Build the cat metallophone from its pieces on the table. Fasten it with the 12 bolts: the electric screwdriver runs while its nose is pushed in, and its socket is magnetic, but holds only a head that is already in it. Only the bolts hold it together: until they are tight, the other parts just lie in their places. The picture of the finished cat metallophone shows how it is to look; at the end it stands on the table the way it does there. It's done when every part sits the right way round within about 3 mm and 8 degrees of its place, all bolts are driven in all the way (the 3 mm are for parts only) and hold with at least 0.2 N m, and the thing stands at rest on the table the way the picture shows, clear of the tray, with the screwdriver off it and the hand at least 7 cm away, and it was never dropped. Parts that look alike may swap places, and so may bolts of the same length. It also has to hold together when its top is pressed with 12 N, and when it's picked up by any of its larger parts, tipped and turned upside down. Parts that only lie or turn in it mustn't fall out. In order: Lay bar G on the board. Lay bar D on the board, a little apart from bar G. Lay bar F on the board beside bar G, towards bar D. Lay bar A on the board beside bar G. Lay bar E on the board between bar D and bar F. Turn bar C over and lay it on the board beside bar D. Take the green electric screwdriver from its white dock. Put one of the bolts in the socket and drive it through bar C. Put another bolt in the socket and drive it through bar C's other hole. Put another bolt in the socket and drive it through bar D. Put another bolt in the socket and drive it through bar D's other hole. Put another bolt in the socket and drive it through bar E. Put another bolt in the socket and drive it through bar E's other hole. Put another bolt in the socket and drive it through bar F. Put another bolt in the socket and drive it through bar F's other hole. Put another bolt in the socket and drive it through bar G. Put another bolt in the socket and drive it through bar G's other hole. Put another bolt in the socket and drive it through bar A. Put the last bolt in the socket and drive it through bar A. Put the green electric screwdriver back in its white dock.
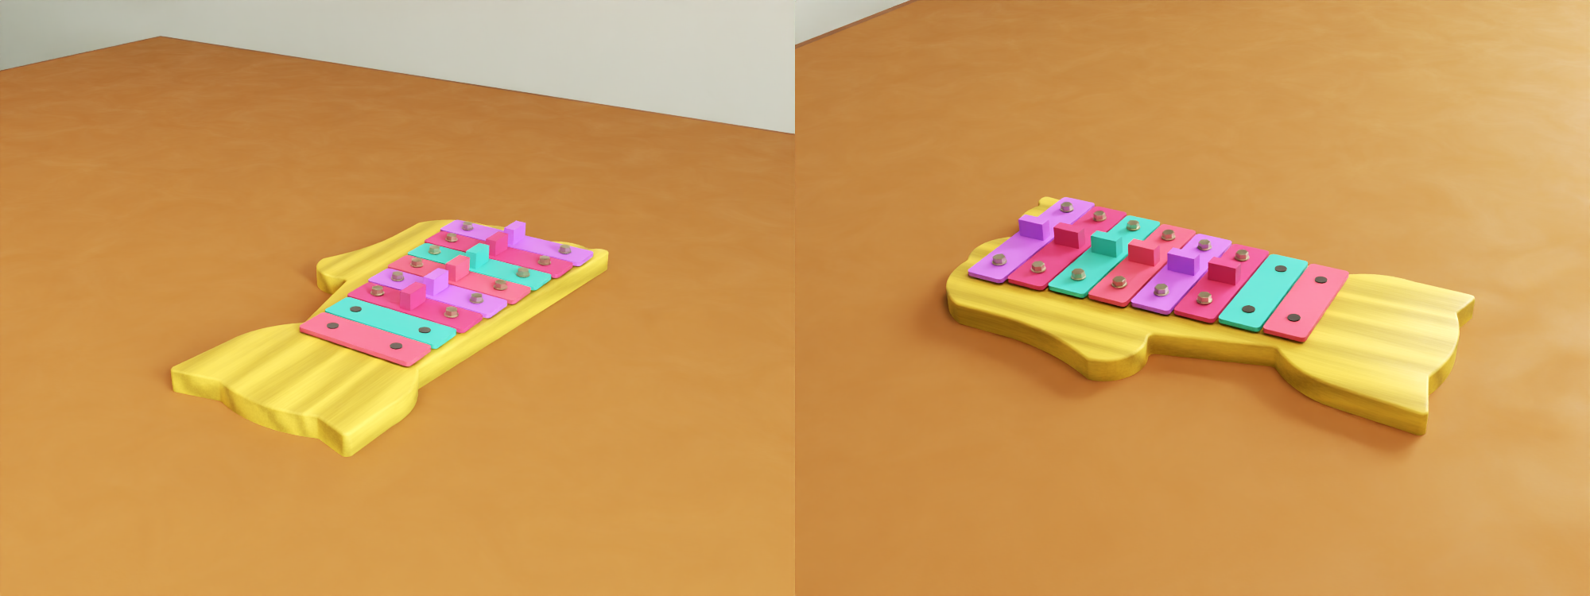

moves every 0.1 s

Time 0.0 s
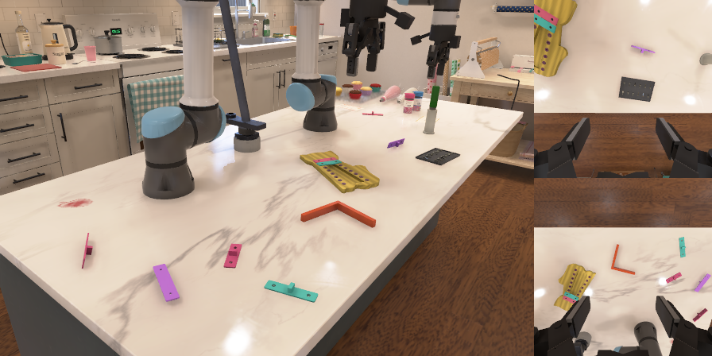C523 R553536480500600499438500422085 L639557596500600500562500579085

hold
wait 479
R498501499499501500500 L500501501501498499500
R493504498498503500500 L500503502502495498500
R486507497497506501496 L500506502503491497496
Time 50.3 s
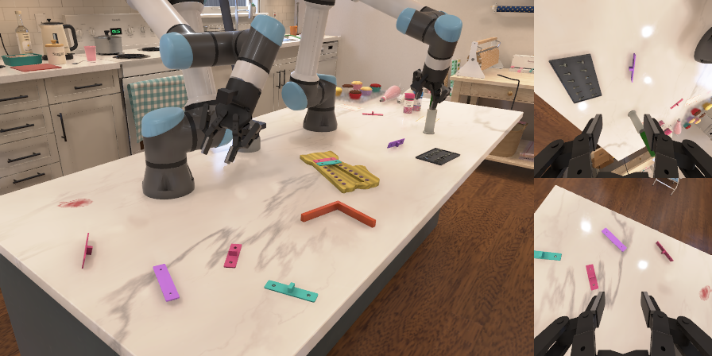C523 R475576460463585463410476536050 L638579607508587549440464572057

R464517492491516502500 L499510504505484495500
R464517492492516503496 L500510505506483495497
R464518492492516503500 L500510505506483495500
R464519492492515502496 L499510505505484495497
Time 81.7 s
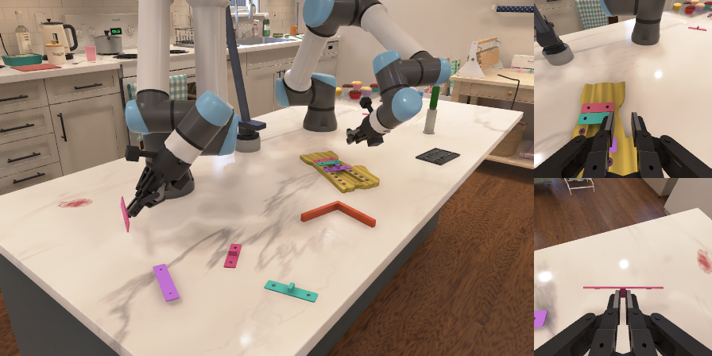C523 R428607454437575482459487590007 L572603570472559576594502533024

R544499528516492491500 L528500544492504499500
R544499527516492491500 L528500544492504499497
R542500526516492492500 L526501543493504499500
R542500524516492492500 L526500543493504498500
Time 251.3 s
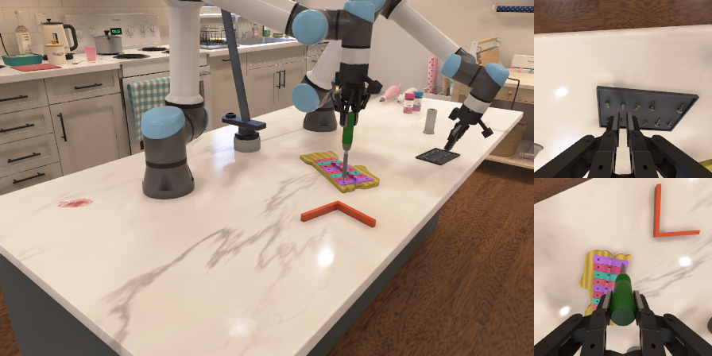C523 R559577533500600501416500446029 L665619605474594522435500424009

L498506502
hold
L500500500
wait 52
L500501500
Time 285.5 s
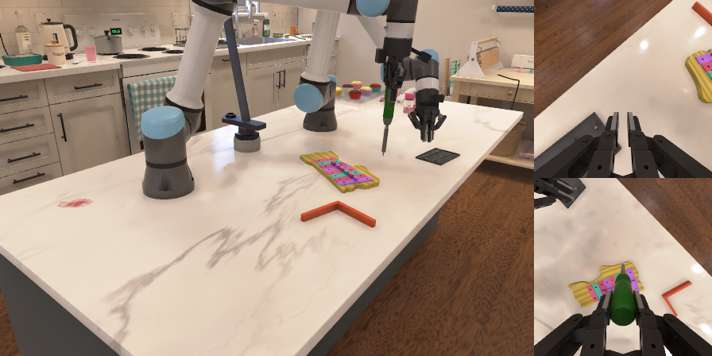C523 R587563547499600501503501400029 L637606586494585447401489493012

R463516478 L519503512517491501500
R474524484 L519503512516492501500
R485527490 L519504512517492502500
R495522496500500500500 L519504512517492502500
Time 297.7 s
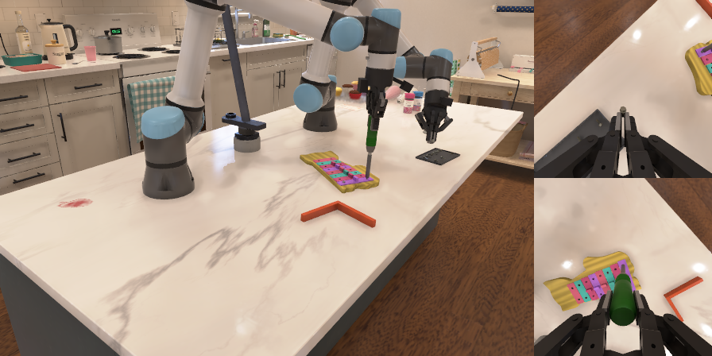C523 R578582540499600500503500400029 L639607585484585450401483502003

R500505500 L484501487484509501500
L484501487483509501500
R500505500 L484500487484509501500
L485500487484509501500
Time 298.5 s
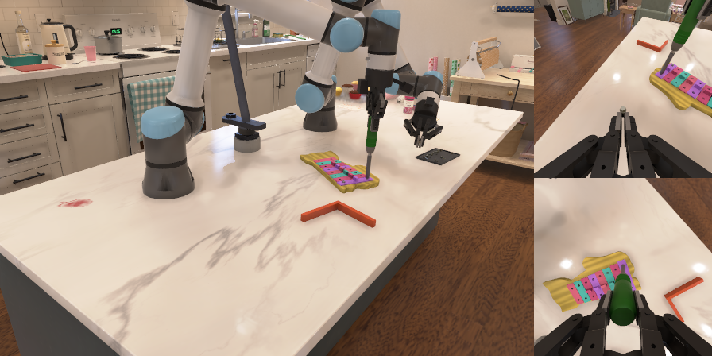C523 R578582540499600500503500400029 L626606574467557424406490534003

L485500489485509502500
L488500490487508501500
L490500492489506500500
L494501495494503500500
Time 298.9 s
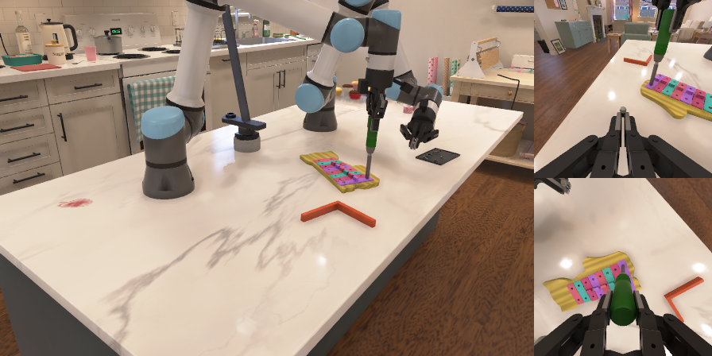C523 R578582540499600500503500400029 L619606569456538419412499547003

L498501498498501501500
hold
hold
hold
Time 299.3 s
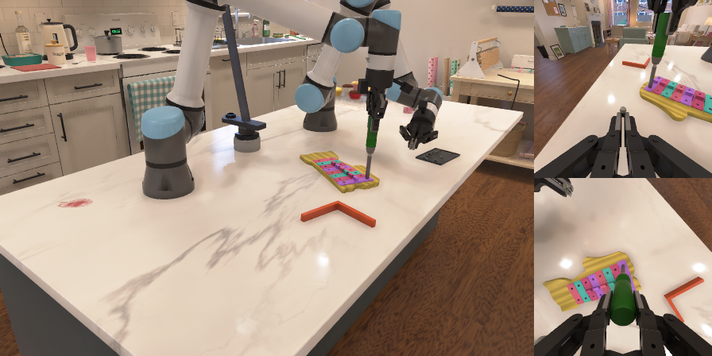C523 R578582540499600500503500400029 L619606568455536418412499548003

hold
hold
hold
hold
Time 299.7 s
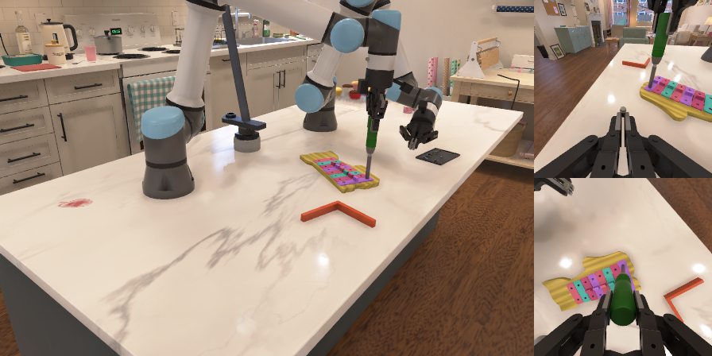C523 R578582540499600500504500400029 L619606568455536418412499548003

hold
hold
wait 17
R499503500
R499500500
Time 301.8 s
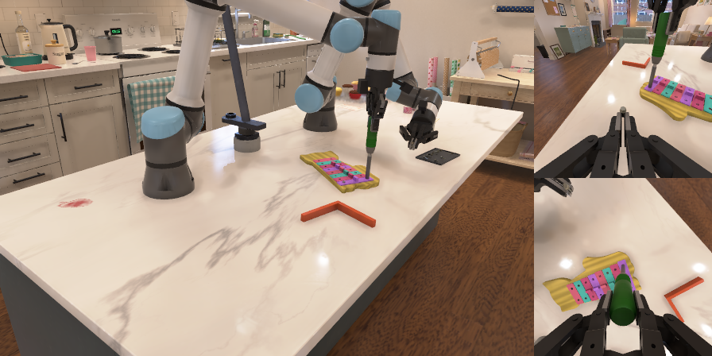C523 R578582540499600500503500400029 L619606568455536418412499548003

R500497500
R500494500
R500488500
R500480500
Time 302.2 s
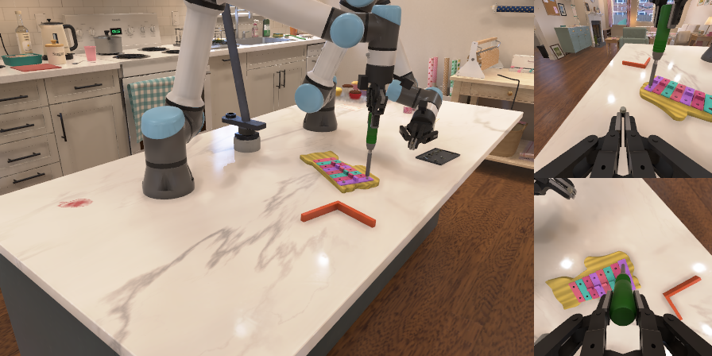C523 R578579540499600500503500400029 L619606568455536418412499548003

R502473500
R507462503
R514457508
R525463515
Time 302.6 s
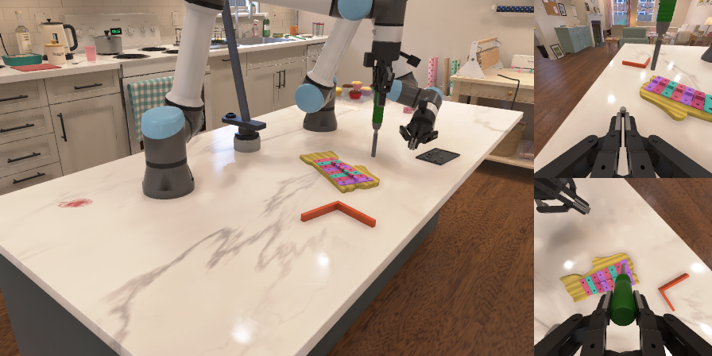C523 R582562543499600500503500400029 L619606568455536418412499548003

R534472521
R540482524
R544486527
R544488526
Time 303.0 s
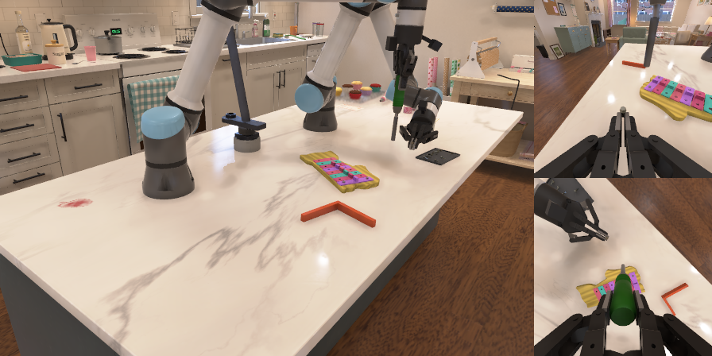C523 R600554554498600500503500400029 L619606568455536418412499548003

R544488526
R543492526
R538499524
R523512516
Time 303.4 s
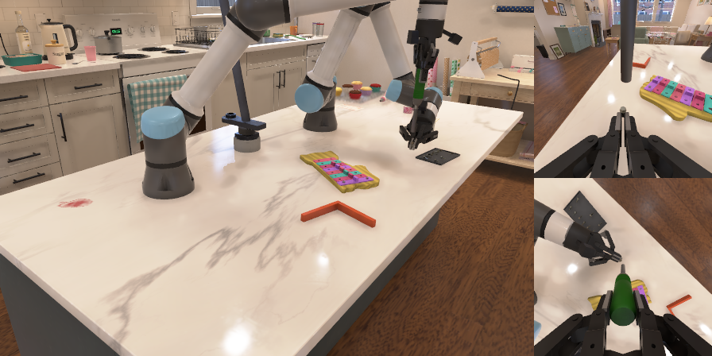C523 R617552564499600500503500400029 L619606568455536418412499548003

R510520507
R503517502
R500509501 L500500500
hold
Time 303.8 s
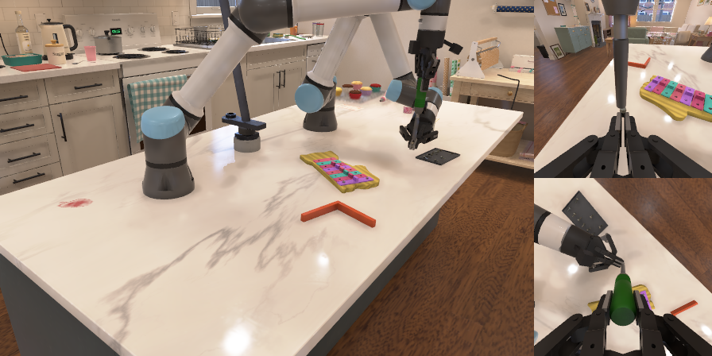C523 R618559566499600500503501400029 L619606568455536418412499548003

R500500500
hold
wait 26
R499500500
R498502499500498500500
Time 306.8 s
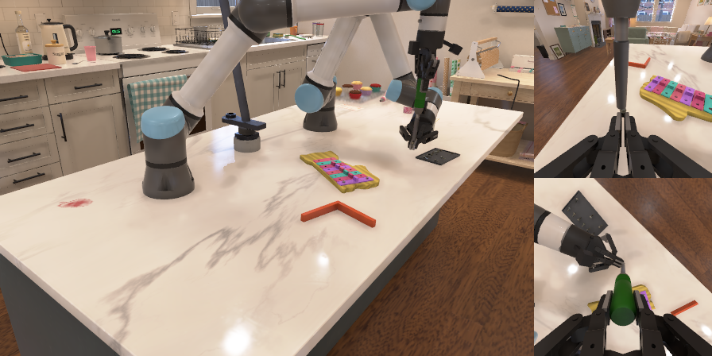C523 R618559565499600500504501400029 L619606568455536418412499548003

R497503498500497500500
R498504498
R500503500500499500500
R500502501
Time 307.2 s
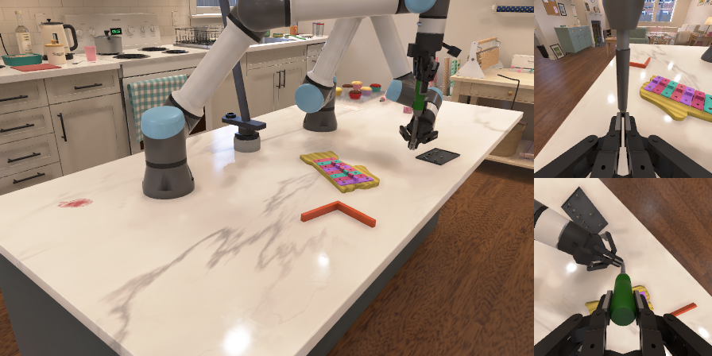C523 R617561565499600500507501400029 L619606568455536418412499548003

R500501502
R500501501 L500499500
R500502500
R500501499
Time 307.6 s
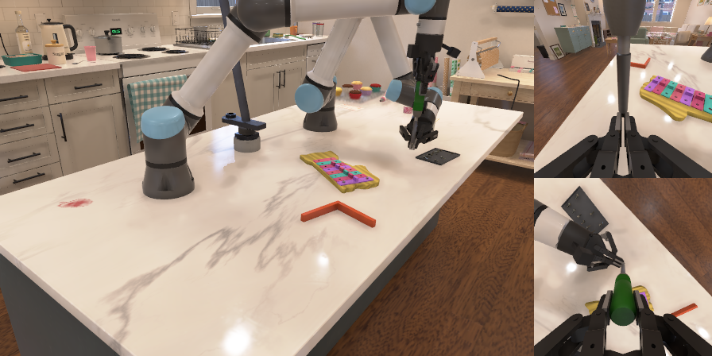C523 R617561565499600501507501400029 L619606568455536418412499548003

hold
hold
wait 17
L500500500500500500514
L500500500500500500506
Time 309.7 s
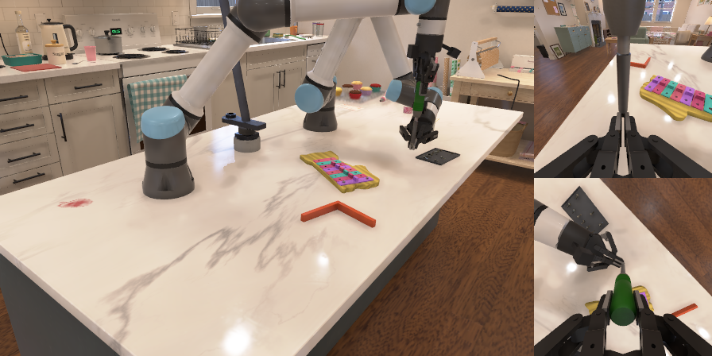C523 R617561565499600501507501400029 L619606568455536418412499548013

hold
hold
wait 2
L501499503
L504496508
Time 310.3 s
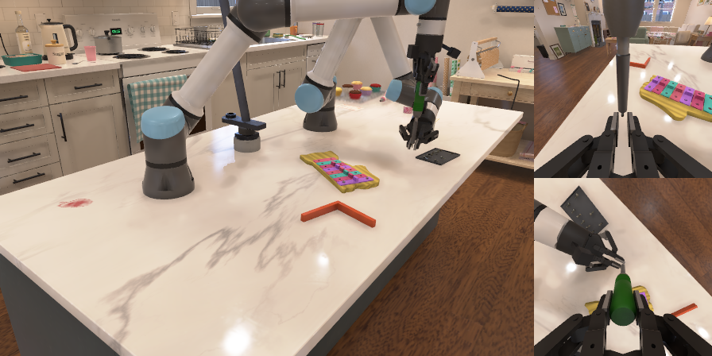C523 R617561565499600500507501400029 L619606568455536418412499548012

R500496500 L508495513500502498500
R500490500 L512494516501506494500
R493487497 L513495516501509490500
R481490492 L512497512502511488500
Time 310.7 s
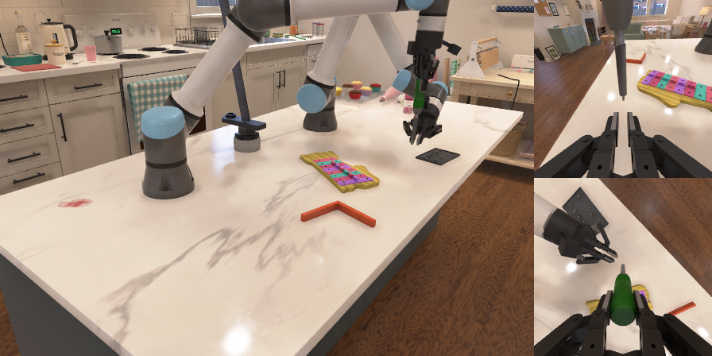C523 R616558565499600500507500400029 L624604575452540422416506554012

R469495487 L510501508502513487500
R461502484 L510502507502513487500
R457505482 L510502507503513486500
R455506481 L509501507503513486500
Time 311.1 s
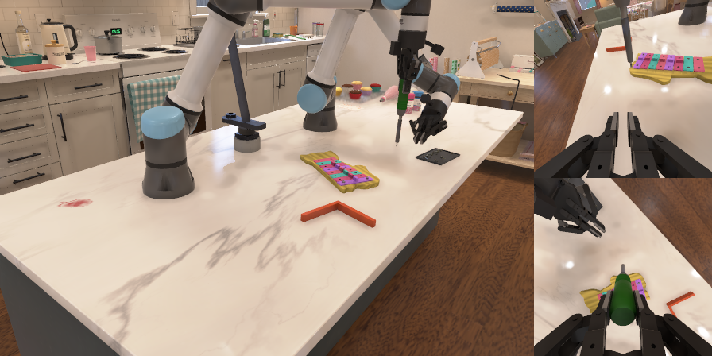C523 R603559559499600501507501400029 L628605578448550431428518567012

R455504480 L509502506502512486500
R456504481 L510502506502512487500
R455504481 L510502506502513487500
R455505481 L509502506502512486500
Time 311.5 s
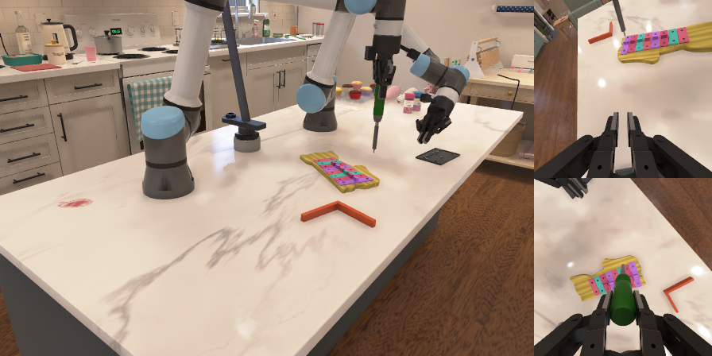C523 R583561550499600501507501400029 L632605581448563442447529580012

R455506481 L509503506502512486500
R455507481 L509503507502512486500
R461512483 L509502506502512487500
R471521487 L510501506502512487500
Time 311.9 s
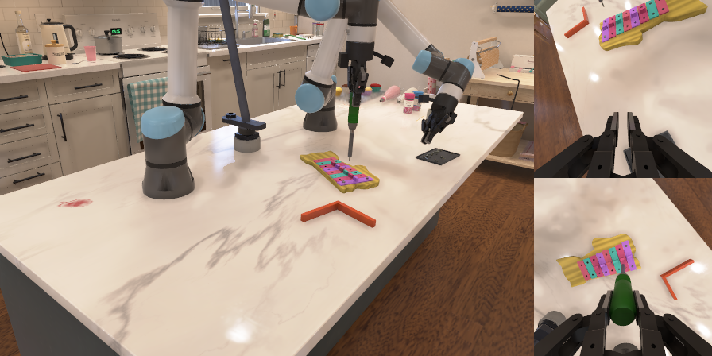C523 R563565542499600501507501400029 L636607584452575454470536588012

R483526492 L510502506502512487500
R493522498 L509502506502512486500
R499516500 L509503505502512486500
R500510500 L510503506502512486500
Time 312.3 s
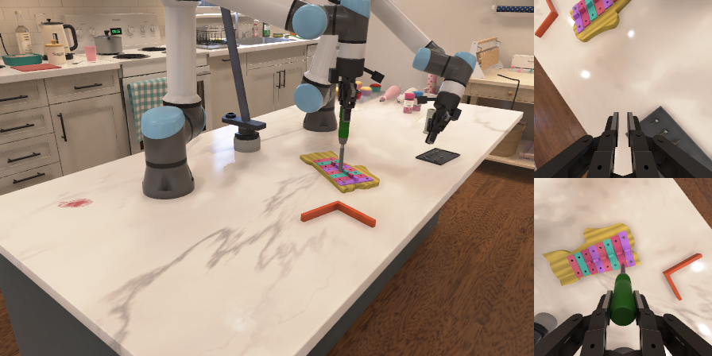C523 R557576539499600500507500400029 L640608587462586465497537593012

R500505500 L511502507502513486503
L510501506502512487503
L509501506502512487496
L509501506502512486500
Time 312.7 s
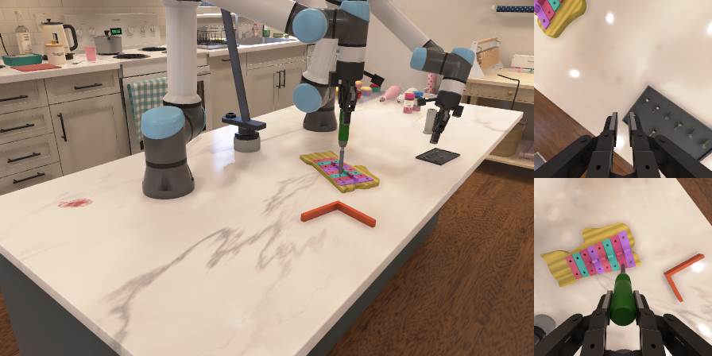C523 R557577539499600500507501400029 L644608590472592473519533592015

R500500500 L510501506502512486500
L510502506502512486500
L510502506502512486500
L509501505501512487500
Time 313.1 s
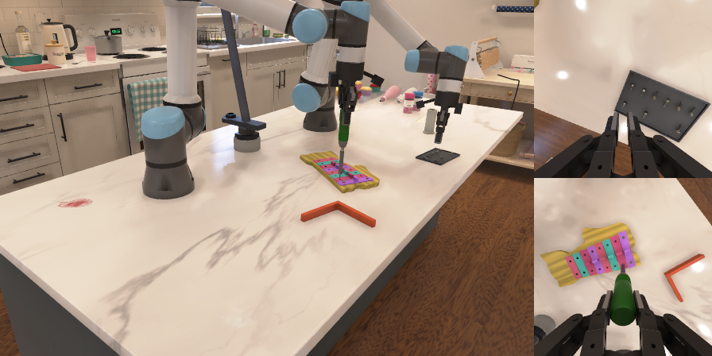C523 R557577539499600500507501400029 L649609592488597479542524587011

L509502505501512487503
L510503505502512486500
L510506506502512486500
L511509505502512487496
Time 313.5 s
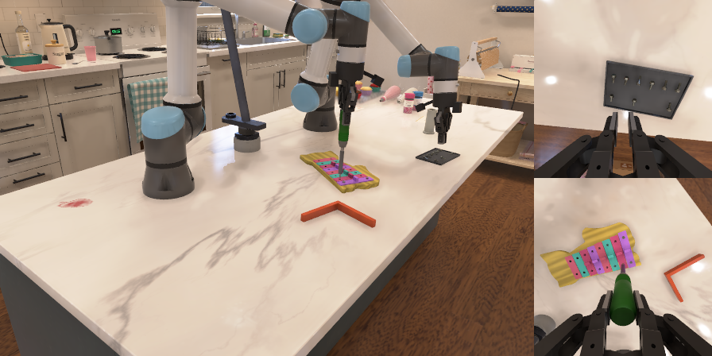C523 R557577539499600500507501400029 L654610595506598482564510576015

L511515502501510489500
L509522499501507492500
L506524498501503495500
L504519497500501498500
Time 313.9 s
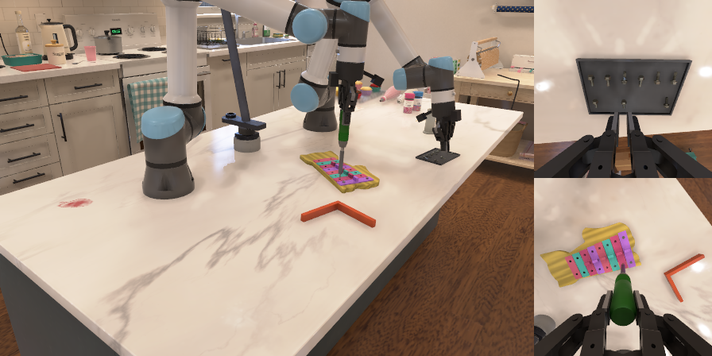C523 R557577539499600500507500400029 L658618596515597483572501569010

L502511498
R500499500
L500501500
hold
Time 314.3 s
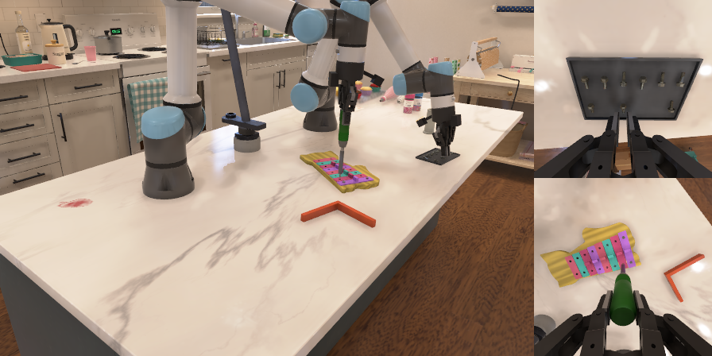C523 R557577539499600500507501400029 L658622595516597483573500569010

hold
hold
hold
hold
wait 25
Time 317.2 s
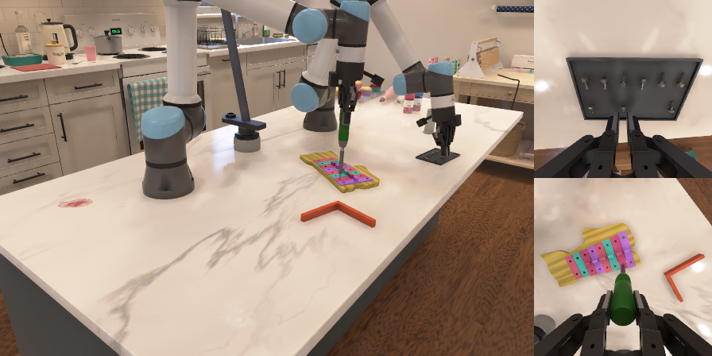C523 R557577539499600500507501400029 L658622595516597482573500569010

hold
hold
hold
hold
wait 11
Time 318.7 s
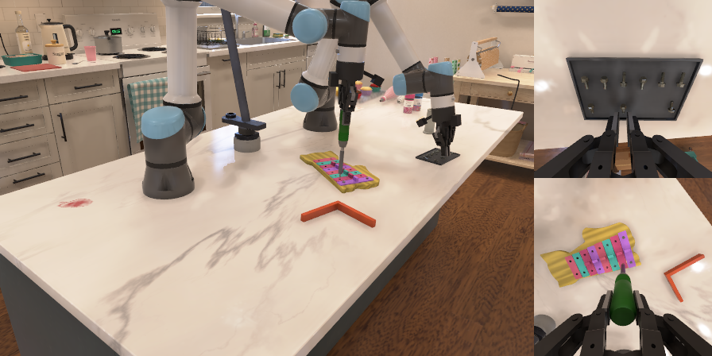C523 R557577539499600500507501400029 L658622595516597482573500569010

hold
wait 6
R500500500 L500502500
L501505499
R500501500 L501506499
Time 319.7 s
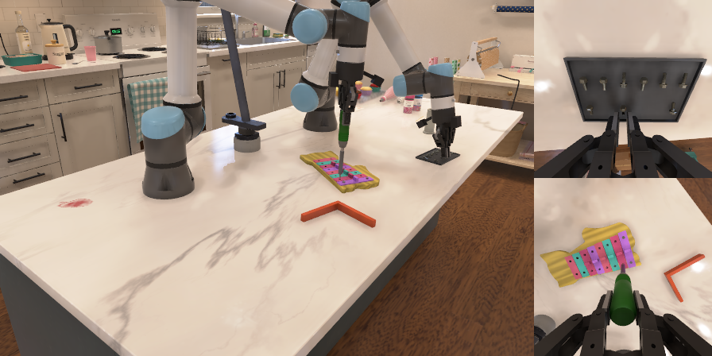C523 R557577539499600500507500400029 L659623595516597483573500569010

L501505499
hold
R500500501
R500501500
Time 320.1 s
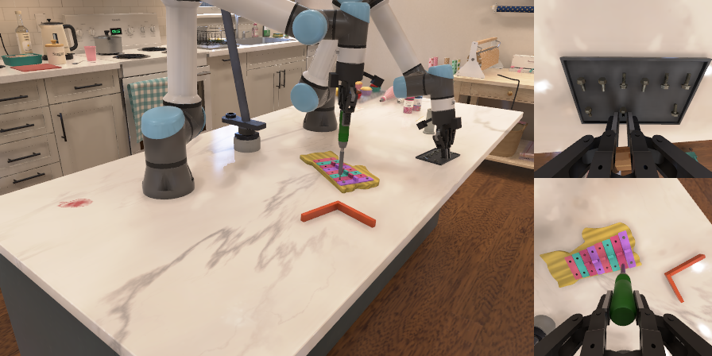C523 R557578539499600500507501400029 L659624595516597483573500569010

hold
hold
L500500500500500500490
R500500500
